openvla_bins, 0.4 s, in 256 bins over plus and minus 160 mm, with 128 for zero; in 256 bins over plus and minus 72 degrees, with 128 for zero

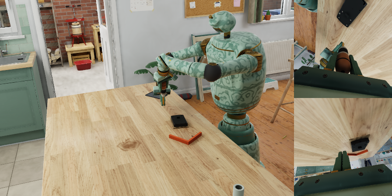R 105 37 1864, 7 91 -42, 100 -7 2, 2. L 99 -65 1742, 3 67 74, -83 43 -36, 35. Base. Camera 1566, -6 -93 -37

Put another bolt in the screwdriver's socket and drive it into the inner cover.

128 128 128 128 128 128 0 127 126 126 128 128 128 1 128 128 128
